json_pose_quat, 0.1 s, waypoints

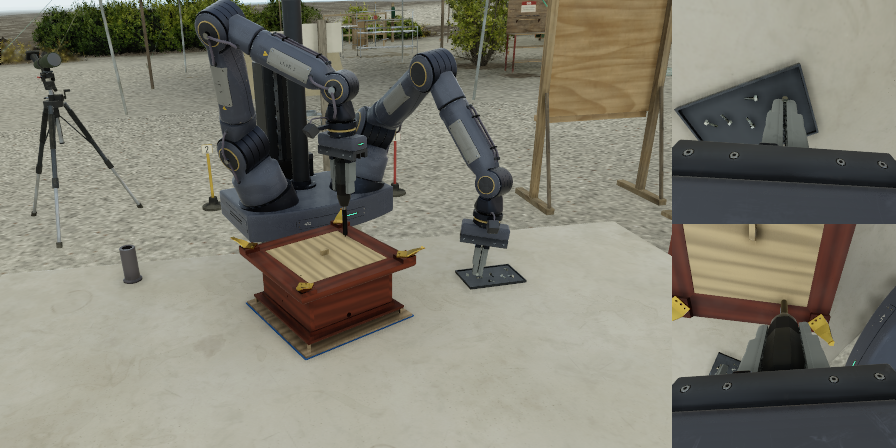R 393 -81 265, 0 0 -100, -95 -31 0, 31. L 531 215 32, -2 -12 -99, -64 -76 11, 2. Base. Camera 1470 -656 659, -83 42 -37, 47 88 -3
{"right": {"position": [0.393, -0.081, 0.265], "rotation": [0.002, -0.808, 0.589, -0.001], "gripper": 0.031}, "left": {"position": [0.531, 0.215, 0.032], "rotation": [0.060, 0.938, -0.342, 0.009], "gripper": 0.002}, "base": [0.000, 0.000, 0.000]}

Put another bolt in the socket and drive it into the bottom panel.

{"right": {"position": [0.393, -0.081, 0.261], "gripper": 0.021}, "left": {"position": [0.532, 0.222, 0.037], "rotation": [0.098, 0.911, -0.401, 0.027], "gripper": 0.001}}
